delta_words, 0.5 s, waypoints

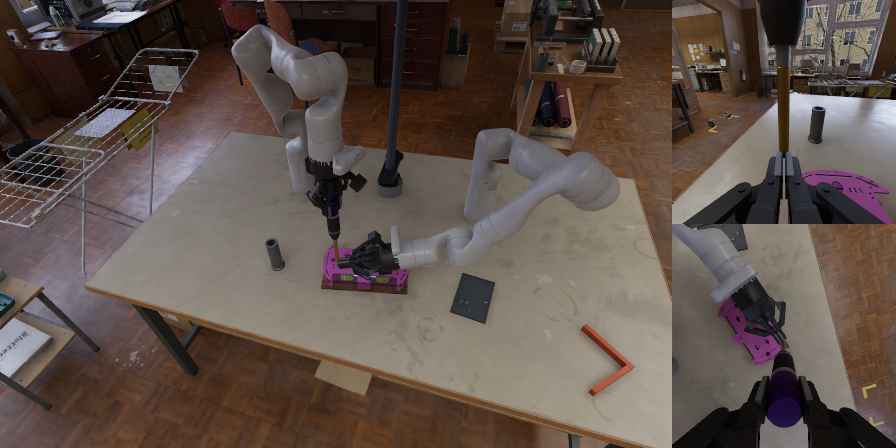R -57 598 685, -1 100 0, -62 -1 -79, 31. L -37 815 685, -98 21 7, 7 0 100, 2. Camera 1712, -6 69 72, 100 8 0

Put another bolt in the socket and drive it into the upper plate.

R right 0 tipaway 0 close 17 L right 0 tipaway 0 open 11
